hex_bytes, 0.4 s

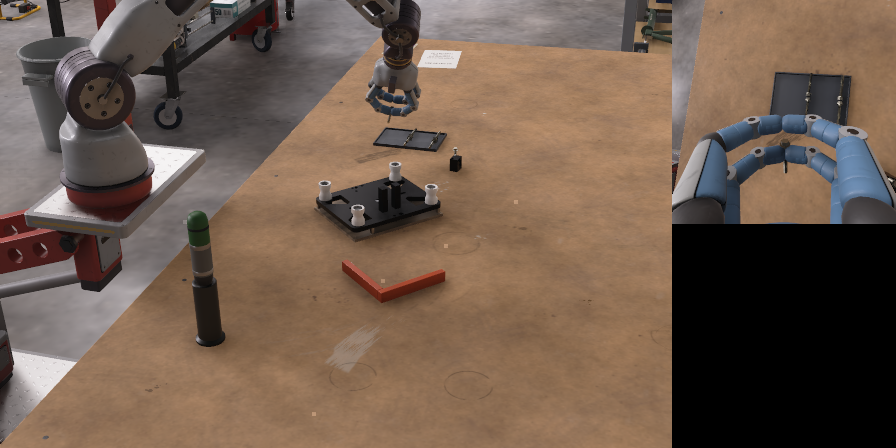R 92 826 2113, -6 89 45, 97 16 -18, 0, tips 18 -7 130, 18 5 129, -18 7 129, -18 -6 130. Base. Camera 928, -2 46 89, 100 4 0

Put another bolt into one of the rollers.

5B693659082FB5573AFFF800800800800800800800800800800800800800800800
